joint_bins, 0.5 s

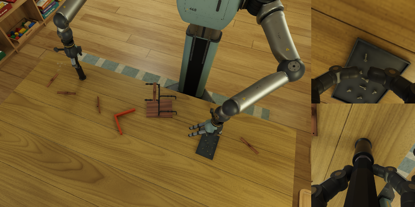R joints 94 81 -119 72 -65 6 -126, 411 -673 139, 2 -4 -100, -88 -48 0, 22, tips 0 -21 144, 23 77 145, 0 18 145, -23 81 144. L joints 71 38 -101 84 -60 -10 61, 532 210 34, 3 -9 -100, -29 95 -10, 10, tips 0 15 129, 23 -95 135, 0 -12 131, -23 -103 129. Torso joints 811. Base. Camera 1101 117 1143, -50 -19 -85, -36 93 0

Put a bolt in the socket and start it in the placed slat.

128 128 128 128 128 128 128 14 128 128 128 128 128 128 128 128 128 128 128 128 118 127 127 122 141 127 120 19 128 128 128 128 128 128 128 128 128 128 128 128 128 128 128 128
